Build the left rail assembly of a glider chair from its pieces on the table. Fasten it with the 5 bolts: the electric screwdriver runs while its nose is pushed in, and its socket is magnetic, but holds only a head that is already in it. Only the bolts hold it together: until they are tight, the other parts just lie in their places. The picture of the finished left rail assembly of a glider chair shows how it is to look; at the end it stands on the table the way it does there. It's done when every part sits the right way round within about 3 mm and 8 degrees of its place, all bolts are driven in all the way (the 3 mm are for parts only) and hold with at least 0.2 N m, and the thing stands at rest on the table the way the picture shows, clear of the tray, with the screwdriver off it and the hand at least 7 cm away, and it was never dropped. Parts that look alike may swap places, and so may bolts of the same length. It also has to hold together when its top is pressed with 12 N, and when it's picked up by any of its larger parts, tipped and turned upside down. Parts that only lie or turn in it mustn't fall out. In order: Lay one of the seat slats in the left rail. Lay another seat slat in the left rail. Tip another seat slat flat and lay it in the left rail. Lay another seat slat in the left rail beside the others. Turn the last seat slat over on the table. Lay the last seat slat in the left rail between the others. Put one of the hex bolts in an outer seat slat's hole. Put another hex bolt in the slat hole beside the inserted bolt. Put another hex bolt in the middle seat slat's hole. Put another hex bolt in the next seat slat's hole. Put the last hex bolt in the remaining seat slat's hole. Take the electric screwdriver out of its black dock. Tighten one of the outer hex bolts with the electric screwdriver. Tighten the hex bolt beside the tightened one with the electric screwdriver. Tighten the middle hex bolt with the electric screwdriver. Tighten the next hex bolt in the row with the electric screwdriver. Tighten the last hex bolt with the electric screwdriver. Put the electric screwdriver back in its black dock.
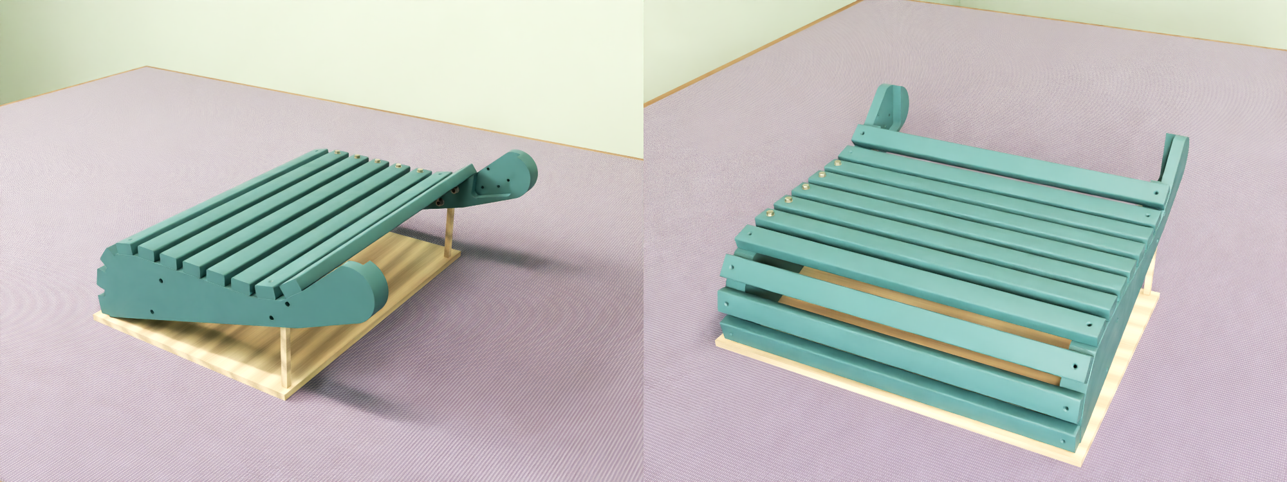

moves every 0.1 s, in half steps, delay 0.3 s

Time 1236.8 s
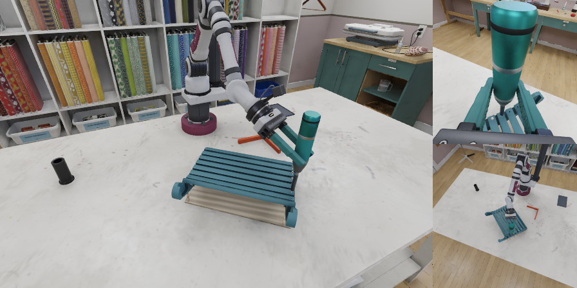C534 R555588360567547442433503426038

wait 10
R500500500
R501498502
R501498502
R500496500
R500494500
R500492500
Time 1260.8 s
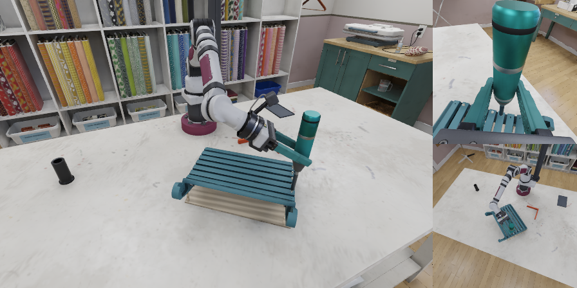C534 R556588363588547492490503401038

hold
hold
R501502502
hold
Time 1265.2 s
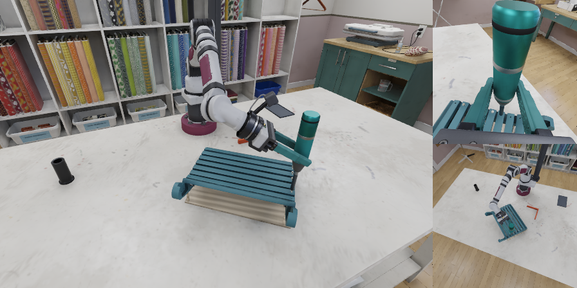C534 R556588363588547492490503401038

R500494500
R499496498
hold
R499498498
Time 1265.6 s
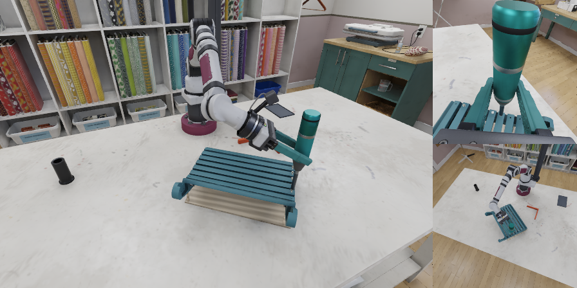C534 R557587363588547492490503401038

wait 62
R499498498
R500496496
R498492492
R499492489
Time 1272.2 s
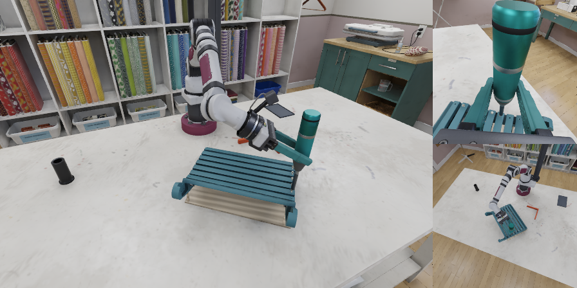C534 R557587363588547492490503401038

R499496489
R501498493
hold
hold
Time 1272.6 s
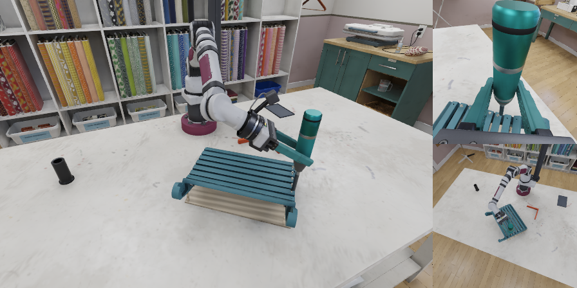C534 R556586361588547493490503401038

R498498501
hold
hold
hold
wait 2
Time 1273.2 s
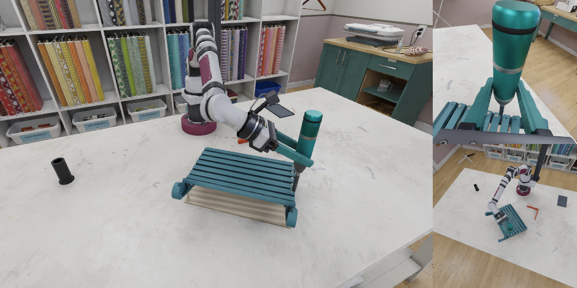C534 R556586360588547492490503401038

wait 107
R500498500500498500500
R500498500500496500500
R501498502500490500500
R503496501499482498500
R503498501499478498500
R504498503500478500500
R502498504502482499500
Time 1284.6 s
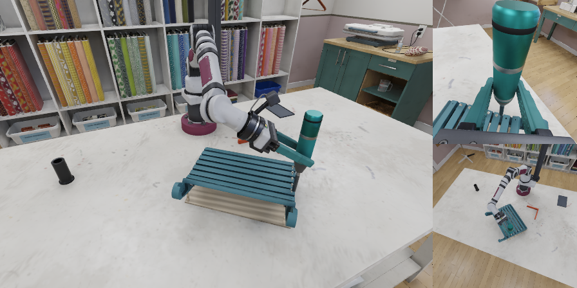C534 R557586360588547496494503400038

R501500502502488499500
R500500500499494498500
hold
hold
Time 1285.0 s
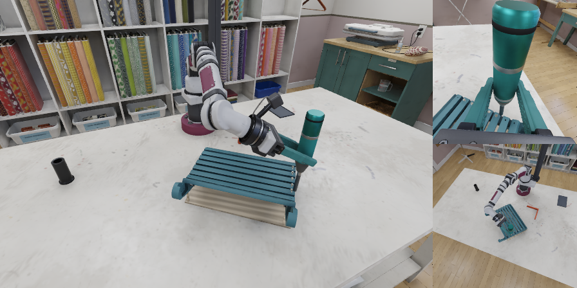C534 R557586361587547510510503401038

R500496500
hold
hold
hold
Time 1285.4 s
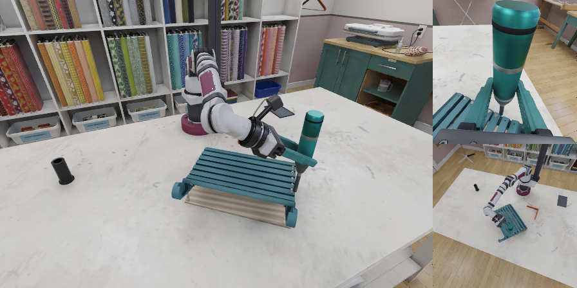C534 R557586361587547512512503401038

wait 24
R499498503
R498500508
R496502514
R494504515
R497504511
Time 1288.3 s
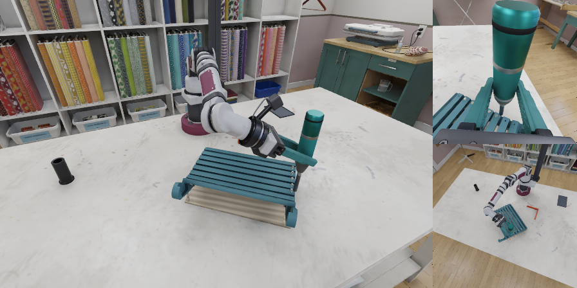C534 R557586362588547512512502401038

R498502505
R499502503
R500502500
R499502498
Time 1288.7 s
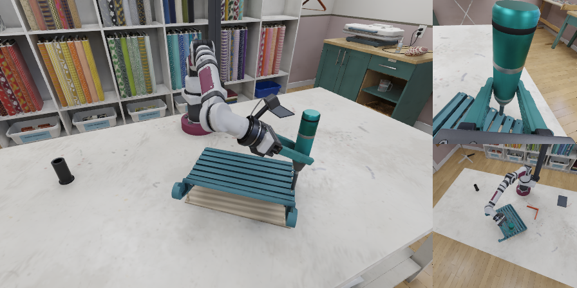C534 R557587364588547512512503401038

R500504500
R500504500
R500504500
hold
